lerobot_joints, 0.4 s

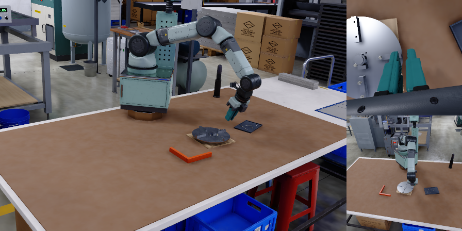R joints -71 65 -14 73 23 71 6, 194 434 99, -33 -30 -90, -68 74 1, 12. Camera 1976 261 739, -94 -5 -35, -8 99 7
{"j1.pos": -71.3, "j2.pos": 64.6, "j3.pos": -14.4, "j4.pos": 73.0, "j5.pos": 23.3, "j6.pos": 70.8, "j7.pos": 6.3, "grip.pos": 13}

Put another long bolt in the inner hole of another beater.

{"j1.pos": -80.9, "j2.pos": 56.0, "j3.pos": -15.8, "j4.pos": 87.8, "j5.pos": 23.1, "j6.pos": 47.6, "j7.pos": 8.0, "grip.pos": 13}
